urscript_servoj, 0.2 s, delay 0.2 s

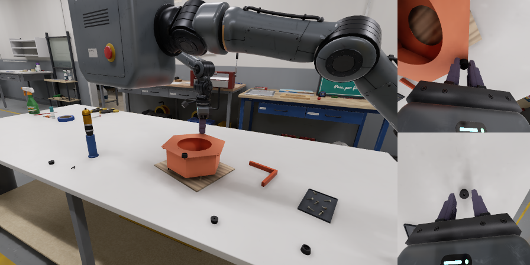R joints 52 83 -112 48 -36 32 -40, 187 -807 792, 0 1 -100, -93 -38 0, 38. L joints 92 -1 -114 101 -66 -2 143, 353 -51 898, 0 0 -100, 74 67 0, 21. Torso joints 455. Base. Camera -417 -607 1221, 75 56 -33, 60 -80 2
servoj([0.9044, 1.4522, -1.9493, 0.8358, -0.6364, 0.5561, -0.7025]) # right
rq_move(153) # right
servoj([1.6144, -0.0233, -1.9814, 1.7547, -1.1559, -0.0293, 2.4946]) # left
rq_move(197) # left
set_torso([0.455])
set_base([0.000, 0.000, 0.0000])

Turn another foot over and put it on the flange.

servoj([0.8521, 1.4177, -1.9527, 0.7993, -0.5784, 0.5794, -0.6613]) # right
servoj([1.6039, -0.0261, -1.9892, 1.7454, -1.1493, -0.0379, 2.4879]) # left
rq_move(224) # left
